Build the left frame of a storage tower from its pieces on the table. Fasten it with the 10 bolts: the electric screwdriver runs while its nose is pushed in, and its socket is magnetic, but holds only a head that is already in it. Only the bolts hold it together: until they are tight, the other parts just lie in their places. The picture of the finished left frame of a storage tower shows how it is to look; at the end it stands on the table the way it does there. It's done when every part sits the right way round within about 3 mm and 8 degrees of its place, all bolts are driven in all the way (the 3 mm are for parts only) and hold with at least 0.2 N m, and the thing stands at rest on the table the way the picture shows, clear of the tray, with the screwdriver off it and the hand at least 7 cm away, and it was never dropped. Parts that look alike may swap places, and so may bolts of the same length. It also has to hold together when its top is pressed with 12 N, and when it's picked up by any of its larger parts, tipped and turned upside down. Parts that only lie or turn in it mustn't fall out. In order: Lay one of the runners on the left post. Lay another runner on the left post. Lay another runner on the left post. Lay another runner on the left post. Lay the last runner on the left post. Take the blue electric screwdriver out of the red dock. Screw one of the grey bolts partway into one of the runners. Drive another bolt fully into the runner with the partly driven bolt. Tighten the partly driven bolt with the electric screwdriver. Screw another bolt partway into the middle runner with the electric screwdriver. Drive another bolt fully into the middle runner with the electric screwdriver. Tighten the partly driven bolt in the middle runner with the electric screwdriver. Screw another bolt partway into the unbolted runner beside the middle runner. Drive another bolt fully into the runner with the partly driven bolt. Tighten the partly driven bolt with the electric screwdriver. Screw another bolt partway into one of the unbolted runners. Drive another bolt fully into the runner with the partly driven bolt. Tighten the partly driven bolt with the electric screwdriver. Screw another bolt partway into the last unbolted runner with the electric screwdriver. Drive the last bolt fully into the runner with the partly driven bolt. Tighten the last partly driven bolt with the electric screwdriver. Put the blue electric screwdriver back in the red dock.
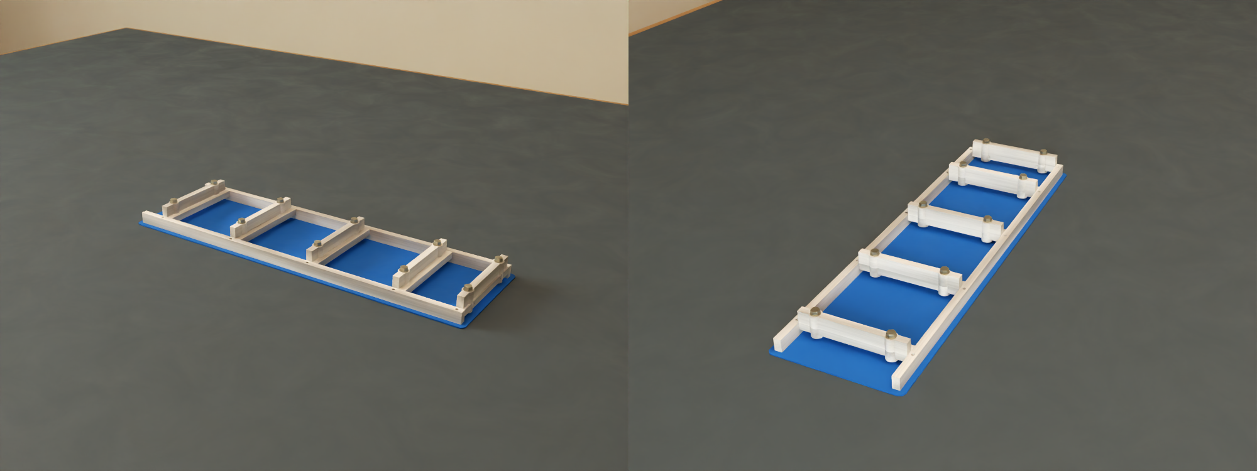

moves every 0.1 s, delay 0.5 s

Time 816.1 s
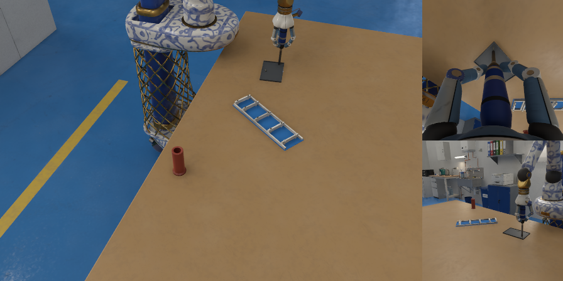C544 R579730638500600500505500400020t500482646i521510646m490509645e535604664

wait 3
R501500500
R502500500500499500500
R503500501
R504500501500499500500
R504500502
hold
R501500501
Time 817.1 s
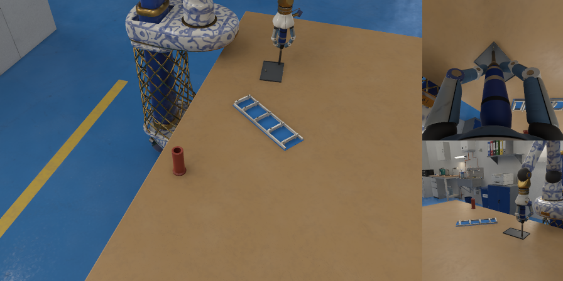C544 R579730638500600500505500400020t500482646i521510646m490509645e535604664

hold
hold
hold
hold
hold
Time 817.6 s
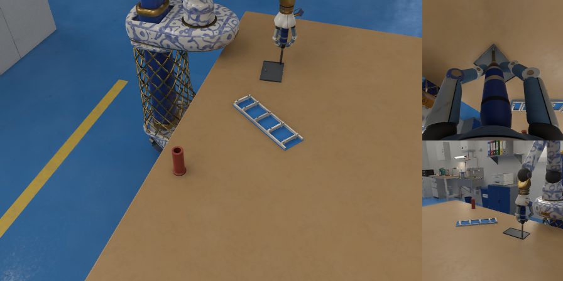C544 R580730638500600500507500400020t500482646i521510646m490509645e536605664

R500499500m531480472
R500497499
R498496498501500498500
R495495496503500495500
R489496494507500491500
R483498491510500486500
R479502486512500483500
R477506483513501481500
R476510482515501479500e470507439
R475513483516501477500
